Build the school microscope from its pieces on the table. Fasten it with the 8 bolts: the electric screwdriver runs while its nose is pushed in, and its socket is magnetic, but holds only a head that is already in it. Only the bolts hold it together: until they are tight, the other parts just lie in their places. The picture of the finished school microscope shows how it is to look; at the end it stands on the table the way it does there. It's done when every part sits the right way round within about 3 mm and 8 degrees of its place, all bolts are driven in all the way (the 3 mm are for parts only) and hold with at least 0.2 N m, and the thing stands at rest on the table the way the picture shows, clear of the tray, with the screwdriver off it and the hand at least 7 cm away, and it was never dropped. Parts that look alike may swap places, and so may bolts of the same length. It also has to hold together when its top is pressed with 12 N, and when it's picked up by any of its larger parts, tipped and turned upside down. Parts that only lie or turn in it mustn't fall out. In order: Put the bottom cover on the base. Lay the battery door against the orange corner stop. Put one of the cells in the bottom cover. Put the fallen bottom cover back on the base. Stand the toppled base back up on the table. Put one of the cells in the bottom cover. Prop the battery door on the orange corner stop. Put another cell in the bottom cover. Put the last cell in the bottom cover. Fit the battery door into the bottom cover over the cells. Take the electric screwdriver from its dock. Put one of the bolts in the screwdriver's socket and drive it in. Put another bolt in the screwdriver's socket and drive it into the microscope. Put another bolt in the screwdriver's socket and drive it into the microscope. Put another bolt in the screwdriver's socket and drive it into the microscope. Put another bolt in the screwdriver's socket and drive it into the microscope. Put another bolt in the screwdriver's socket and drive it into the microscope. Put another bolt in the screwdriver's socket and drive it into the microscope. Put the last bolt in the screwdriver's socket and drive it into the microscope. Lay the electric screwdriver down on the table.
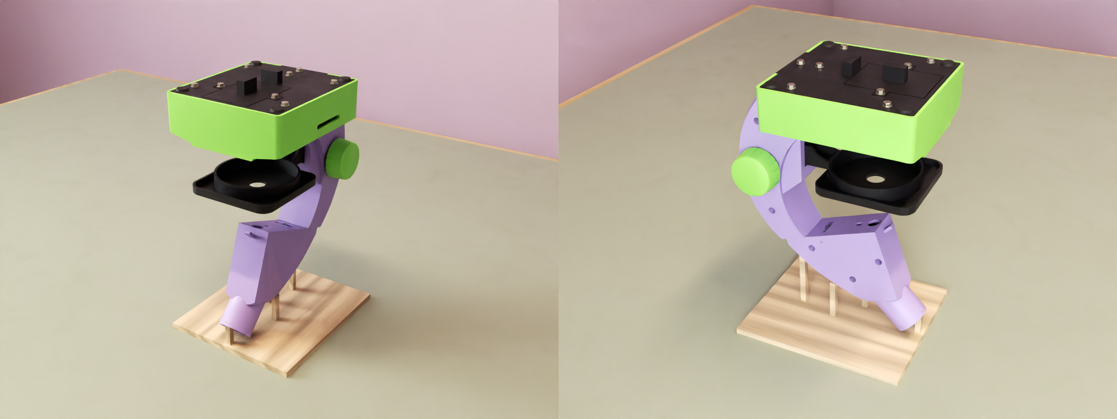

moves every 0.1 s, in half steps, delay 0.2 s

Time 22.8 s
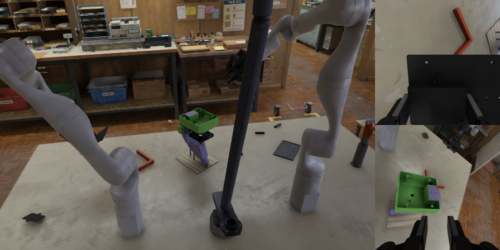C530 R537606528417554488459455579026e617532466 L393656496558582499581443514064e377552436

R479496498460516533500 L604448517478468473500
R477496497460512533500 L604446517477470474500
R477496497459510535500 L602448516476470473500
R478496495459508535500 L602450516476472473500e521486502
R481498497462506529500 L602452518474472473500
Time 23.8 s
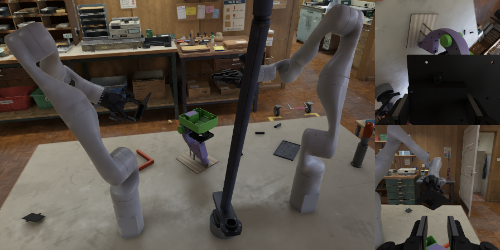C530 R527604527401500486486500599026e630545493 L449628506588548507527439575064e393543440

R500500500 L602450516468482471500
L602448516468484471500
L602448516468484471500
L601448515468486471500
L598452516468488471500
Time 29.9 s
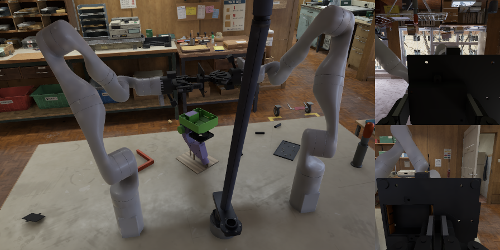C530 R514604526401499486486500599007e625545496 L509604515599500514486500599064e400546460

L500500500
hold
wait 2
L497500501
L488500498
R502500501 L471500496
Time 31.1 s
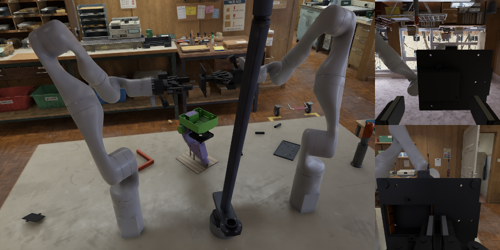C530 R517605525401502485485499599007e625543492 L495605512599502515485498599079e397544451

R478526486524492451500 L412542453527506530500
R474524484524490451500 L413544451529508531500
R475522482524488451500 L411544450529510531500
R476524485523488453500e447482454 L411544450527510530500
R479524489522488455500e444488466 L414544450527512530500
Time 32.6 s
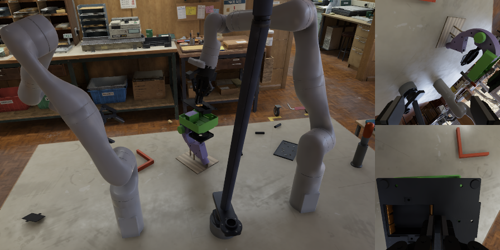C530 R508627518481598490438496578007e579537475 L424639473575565511542440568079e403536418

L407544449517526532500
L408544451517526532500
L408544451515528531500
L405542454514530530500
L405542452511530531500e485508476
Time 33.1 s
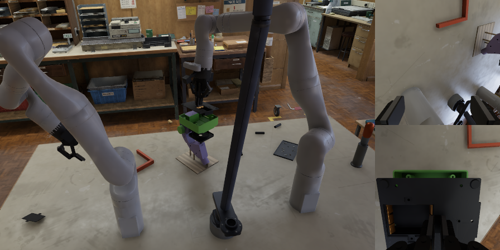C530 R508628518488599490436500577007e577538476 L400651459557582509571446544079e401537413

L409544449511530531500
L409546449509530530500
L408546447507532529500
L408546447506532531500
L407544449506532531500
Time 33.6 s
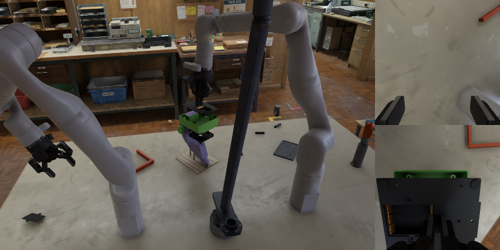C530 R508628518488599490436500577007e577538476 L375663446536593505592464516079e396540406

L411548450503534529500
L418552454500532530500
L438558467501530528500
L460564481500528525500
L481556492499522520500e482512500
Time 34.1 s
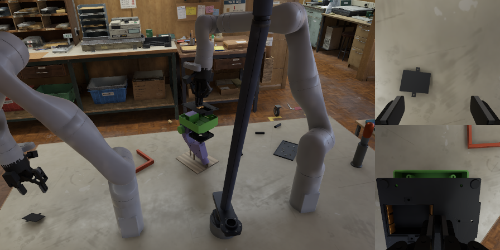C530 R508628518488599490436500577007e577538476 L352676432512599501598488486079e390544401

L496538500500514513500
L499518502498508508500
hold
hold
L500500500
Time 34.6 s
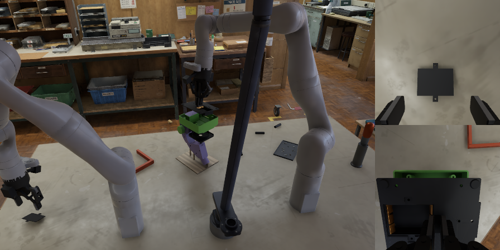C530 R508628518488599490436500577007e577538476 L348687431501600500596499471079e387546401

hold
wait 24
R497504496503500499500 L500506500
R492510494509500496500 L498516499
R488520489513500493500 L498532499
R488528489515500492500 L497546501
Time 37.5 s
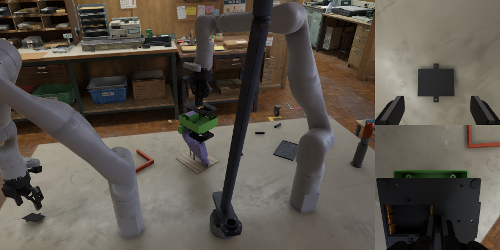C530 R508629518488599491436499577007e577538475 L348688431500600499596500472079e386546402

R492532494512500495500 L499550502
R495528497 L500540500
R500522500 L498530499
R502514501500500500500 L499522497
R502506501 L500514500500500500475
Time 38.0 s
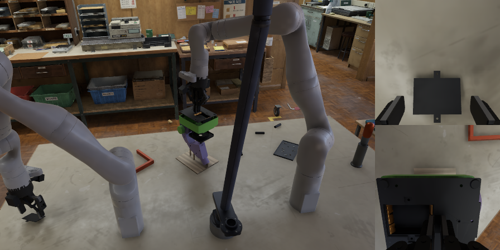C530 R505636516493600500436495576007e574538473 L347699431500600499596499472079e377552404

R504502500
R505502498501500498500
R502502501500500496500
R498504499498500495500
R497506501498500495500
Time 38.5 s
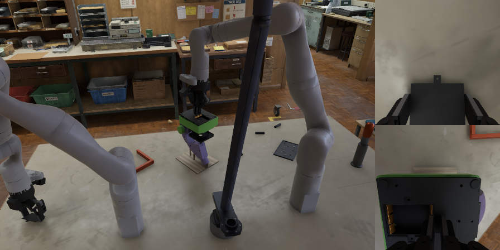C530 R506638516493600501436495576007e574538473 L347702431501600499596499472063e376553405

R497504501501500494500
R498504499499500493500
R498506499
hold
R500504500
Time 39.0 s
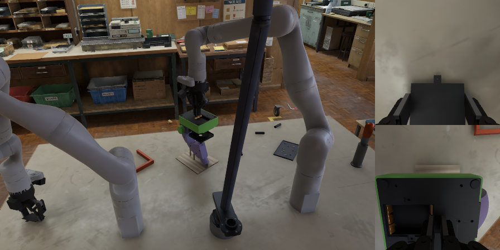C530 R506639516499600500436500576007e570540474 L347702431500600499596499472063e376553405

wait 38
R500502500500500500514 L500494500
R500502500500500500511 L500482500
L501460503
L506434510
R501494498 L518420525500506500500
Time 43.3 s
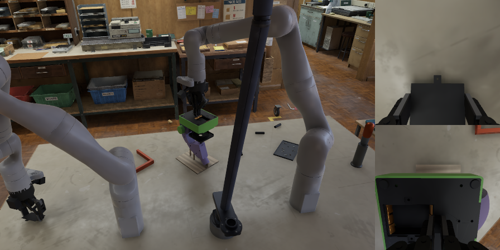C530 R506640516499600500435500576019e570540474 L347699431500600499596500472063e379551404

R501482498 L541424547501520498500
R509466505500500500512 L562434562501532498500
R525454518 L573440571501536498500
R547466534499502502500 L575444572499534497500
R572500547498502504500 L571446572499532497500
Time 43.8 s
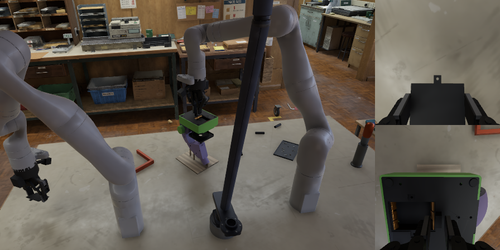C530 R507635517499600500435500576018e572539474 L357679442500600500590500456063e397539407

R588528556496502503500 L568444572501534498500
R592536558496502503500 L567444574501534498500e546482515
R590532557498502504500 L569446575501534498500
R593532559498504504500e529498513 L570446573499534497500
R593534559498504504500 L571446572499534497500
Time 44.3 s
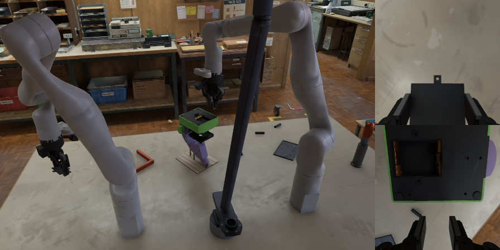C530 R528637530497600498437500577030e583537477 L376664461500600500572500431063e412533413

R590536557498502504500 L572444570501532498500
R589536554498502504500 L572444570501532498500
R589536554498502504500 L570444573500534500500
R592536558498502504500 L569446575498534499500
R592536558496502503500 L571446576499534497500e472506523
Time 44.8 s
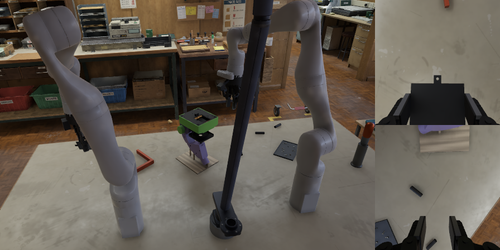C530 R552647545493600496439499579030e590538484 L395649480500600500548500412063e421530417

R591532559498504504500 L569444575499534497500
R592534558 L565444573501532498500
R593536559499502502500 L564446570500532500500
R590538557496502503500 L562450567500530500500
R591538555496504503500e534536556 L556460557498524499500
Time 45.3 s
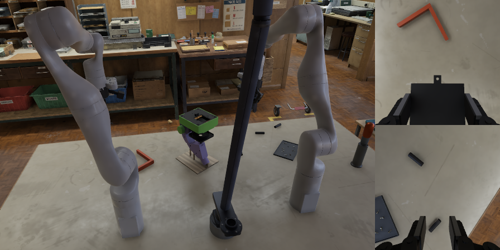C530 R577656561490599494440499580030e599544497 L413634500500600500519500402063e414532425

R588536556498502504500 L538474539498516499500
R588536560498502504500 L522486523500510500500
R592536560498504504500 L508494511
R592536560
R593538559499502502500 L500500500501500498500
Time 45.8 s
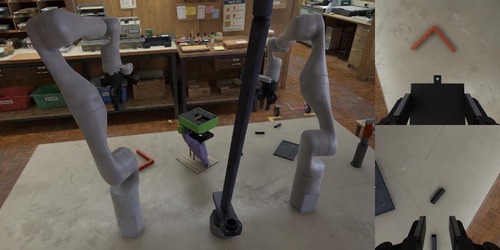C530 R602666577487599491442500581030e611556514 L424626510499600499502499400063e410534434

R591542555496502503500
R586544550498502504500
R572550543498502504500 L499500502
R548562530
R526564516499502502500
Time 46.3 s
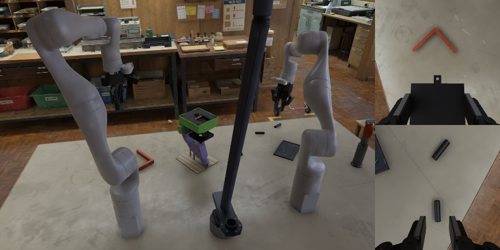C530 R626677591484598489443500583030e626576528 L424625510500600500502500400063e410534434

R509550509
R503528504500502500500
R496512503
Re490496502
hold
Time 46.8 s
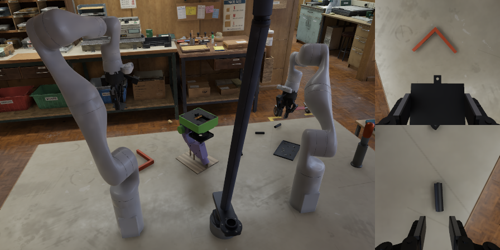C530 R631689595482598488445500583030e629584532 L424625511500600500502500400063e410534434

hold
hold
hold
hold
hold
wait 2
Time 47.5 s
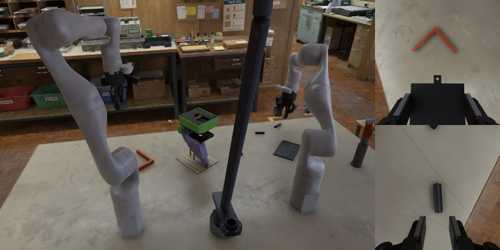C530 R631689595482598488445500583030e628584532 L424625511500600500502500400063e410534434

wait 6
R496502498501500498500
R490510493506498492500
R483518489512494486495e455454483
R480524487515492481500
R477528483515492476500
R481528485512494482500
R486526492
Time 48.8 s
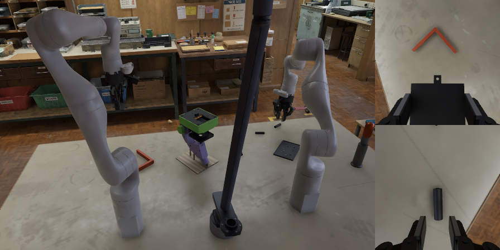C530 R627694592494600496441500581025e617574528 L424625511500600500502500400063e410534434

R497524496
R496522498500500500500
R497514501
hold
R500500500
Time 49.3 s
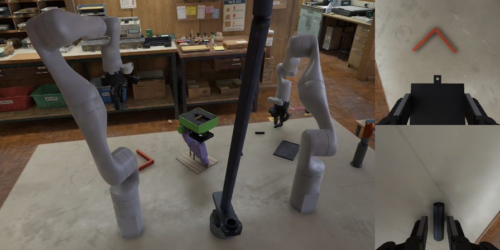C530 R625701591500600500440500580025e614574529 L424625511500600500502500400063e410534434

R500500500500500500482
hold
hold
hold
hold
hold
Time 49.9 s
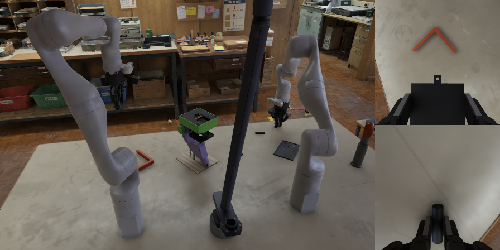C530 R625701591500600500440500580013e614574529 L424625511500600500502500400063e410534434

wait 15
R500490500e492496498
R498476499
R490450497
R483430489500502500500
R460424472500512500500
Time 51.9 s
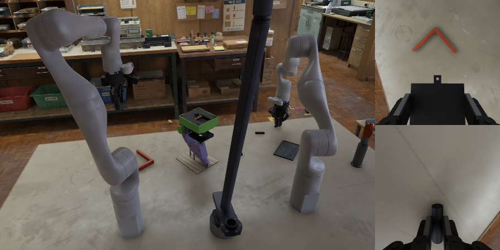C530 R625697591500600500440500580013e613571527 L424625511500600500502500400063e410534434

R438432456498526499500
R422448443498530499500
R420454442500530500500
R418456441500530500500e442452442
R414454441498530499500
